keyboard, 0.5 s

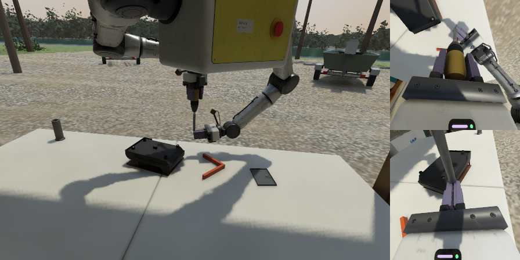R 20 419 903, -98 13 -14, -14 1 99, 2. L 7 232 900, 1 100 1, 79 -1 62, 37. Base. Camera 1287, 1 40 92, 100 -3 0

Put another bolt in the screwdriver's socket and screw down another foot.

R> z10 L> x10
